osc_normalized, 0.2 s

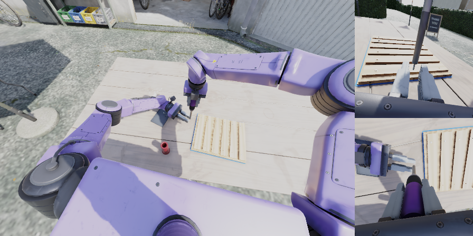R 483 21 998, 0 0 -100, 7 -100 0, 30. L 484 32 835, -34 -93 -12, -94 34 0, 20. Base. Camera 116 15 1466, 49 11 -86, 22 -97 0

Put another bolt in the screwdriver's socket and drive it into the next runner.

[-0.032, -0.068, 0.064, 0.000, 0.000, 0.000, 0.56, 0.043, 0.101, -0.002, 0.100, -0.033, -0.021, 0.58, 0.000, 0.000, 0.000]
